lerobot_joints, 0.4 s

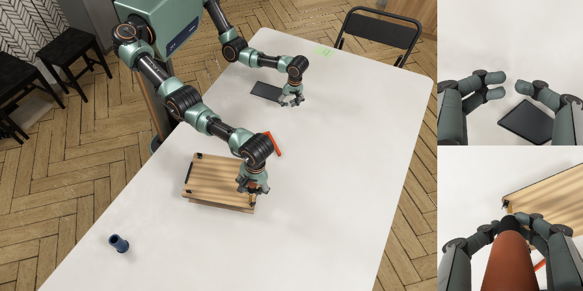R joints 71 16 34 5 -106 166, 675 -408 206, -1 -1 -100, -100 1 1, 18, tips 0 -20 145, 12 15 146, -12 16 146. L joints 36 -13 68 -11 -105 47, 594 135 41, 0 0 -100, -75 -67 0, 11, tips 0 15 130, 12 -13 131, -12 -13 131. Torso joints 671. Base. Camera 838 -795 1088, -33 45 -83, 85 52 -5
{"right_j1.pos": 70.8, "right_j2.pos": 16.1, "right_j3.pos": 34.2, "right_j4.pos": 4.8, "right_j5.pos": -105.6, "right_j6.pos": 166.3, "right_grip.pos": 15, "right_thumb_x.pos": 0.0, "right_thumb_y.pos": -20.3, "right_thumb_z.pos": 145.0, "right_index_x.pos": 11.5, "right_index_y.pos": 15.0, "right_index_z.pos": 146.0, "right_middle_x.pos": -11.5, "right_middle_y.pos": 15.5, "right_middle_z.pos": 145.8, "left_j1.pos": 36.2, "left_j2.pos": -12.6, "left_j3.pos": 68.1, "left_j4.pos": -10.5, "left_j5.pos": -104.6, "left_j6.pos": 46.6, "left_grip.pos": 9, "left_thumb_x.pos": 0.0, "left_thumb_y.pos": 14.6, "left_thumb_z.pos": 129.6, "left_index_x.pos": 11.5, "left_index_y.pos": -13.2, "left_index_z.pos": 130.6, "left_middle_x.pos": -11.5, "left_middle_y.pos": -13.2, "left_middle_z.pos": 130.9, "t1.pos": 671.2, "forward.pos": 0.0, "left.pos": 0.0, "turn_left.pos": 0.0}

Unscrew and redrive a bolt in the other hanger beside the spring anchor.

{"right_j1.pos": 70.6, "right_j2.pos": 16.2, "right_j3.pos": 34.1, "right_j4.pos": 4.8, "right_j5.pos": -105.4, "right_j6.pos": 166.2, "right_grip.pos": 3, "right_thumb_x.pos": 0.0, "right_thumb_y.pos": 10.7, "right_thumb_z.pos": 129.2, "right_index_x.pos": 11.5, "right_index_y.pos": -9.9, "right_index_z.pos": 134.0, "right_middle_x.pos": -11.5, "right_middle_y.pos": -10.5, "right_middle_z.pos": 132.8, "left_j1.pos": 36.2, "left_j2.pos": -12.6, "left_j3.pos": 68.2, "left_j4.pos": -10.5, "left_j5.pos": -104.6, "left_j6.pos": 46.6, "left_grip.pos": 8, "left_thumb_x.pos": 0.0, "left_thumb_y.pos": 13.9, "left_thumb_z.pos": 129.7, "left_index_x.pos": 11.5, "left_index_y.pos": -13.3, "left_index_z.pos": 130.6, "left_middle_x.pos": -11.5, "left_middle_y.pos": -12.5, "left_middle_z.pos": 130.9, "t1.pos": 671.2, "forward.pos": 0.0, "left.pos": -0.1, "turn_left.pos": 0.0}
